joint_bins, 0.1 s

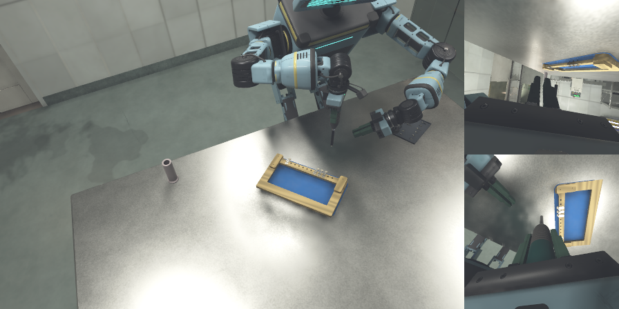R joints 144 39 -97 102 109 -93 16, 497 -177 260, 1 1 -100, 73 -69 1, 36. L joints 103 25 -88 85 134 -52 100, 483 -59 104, -31 -83 -46, 92 -39 8, 8. Torso joints 362. Base. Camera 1320 -745 1197, -65 14 -75, 33 93 -12

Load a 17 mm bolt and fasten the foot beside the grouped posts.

125 131 124 120 124 131 117 0 140 137 117 140 114 128 130 20 128 128 128 128
